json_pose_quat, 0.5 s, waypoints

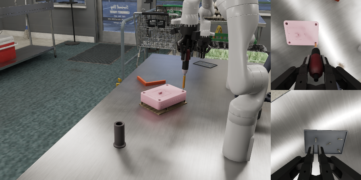R 288 -745 66, -1 0 -100, -91 42 0, 10. L 310 -22 251, 1 -2 -100, -50 -86 1, 29. Camera 152 1186 579, 29 -87 -39, -95 -32 0
{"right": {"position": [0.288, -0.745, 0.066], "rotation": [0.003, 0.537, -0.844, -0.001], "gripper": 0.010}, "left": {"position": [0.310, -0.022, 0.251], "rotation": [0.008, 0.965, -0.260, 0.009], "gripper": 0.029}}

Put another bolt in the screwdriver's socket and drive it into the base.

{"right": {"position": [0.288, -0.745, 0.057]}, "left": {"position": [0.310, -0.023, 0.246], "gripper": 0.000}}
